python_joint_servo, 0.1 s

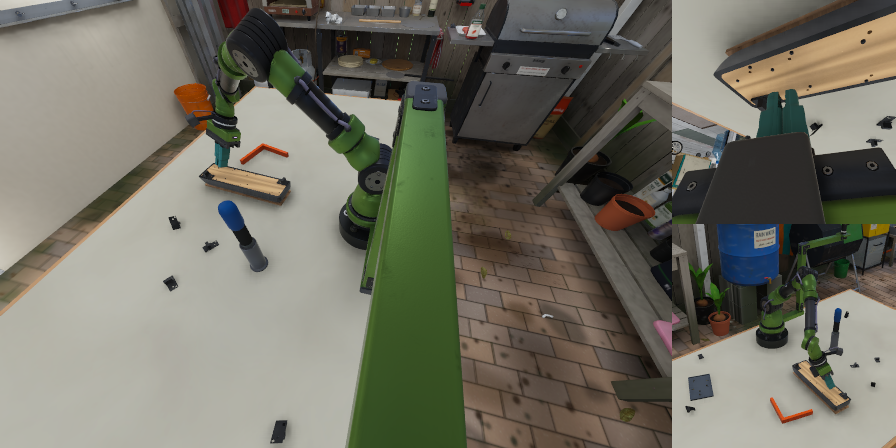R joints -8 42 -39 92 40 71 35, 503 -89 87, 29 31 -91, -91 39 -16, 5. Camera -3 427 540, 14 -60 -78, -97 -23 0
arm.servo_j([-0.134, 0.736, -0.686, 1.597, 0.704, 1.233, 0.618])
arm.gripper.move(0.005)

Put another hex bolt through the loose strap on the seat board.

arm.servo_j([-0.223, 0.786, -0.785, 1.551, 0.672, 1.265, 0.961])
arm.gripper.move(0.000)
